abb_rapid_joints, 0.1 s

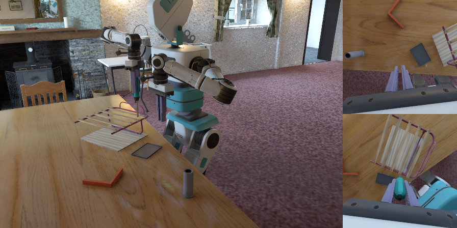R joints 120 16 -92 108 -61 88 -32, 327 -5 1049, 0 0 -100, -84 -54 0, 28. L joints 74 63 -53 121 -85 113 -123, 371 290 989, 0 0 -100, 0 -100 0, 12. Torso joints 334. Base. Camera 1086 1335 1477, -56 -76 -35, -80 60 -2
T_ROB_R: MoveAbsJ [120.2,15.6,-91.8,107.6,-60.5,87.6,-31.6], vmax, fine, tool0;
T_ROB_R: g_MoveTo 28.1;
T_ROB_L: MoveAbsJ [74.0,62.7,-52.9,120.8,-84.6,113.3,-123.1], vmax, fine, tool0;
T_ROB_L: g_MoveTo 11.6;
Set_torso [334.4];
Set_base [0.0,0.0,0.0];

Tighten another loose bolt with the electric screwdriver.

T_ROB_R: MoveAbsJ [120.9,14.9,-91.0,103.9,-59.5,89.8,-33.4], vmax, fine, tool0;
T_ROB_R: g_MoveTo 0.0;
T_ROB_L: MoveAbsJ [73.9,62.7,-52.9,120.8,-84.6,113.3,-123.1], vmax, fine, tool0;
Set_base [-0.2,0.1,0.0];
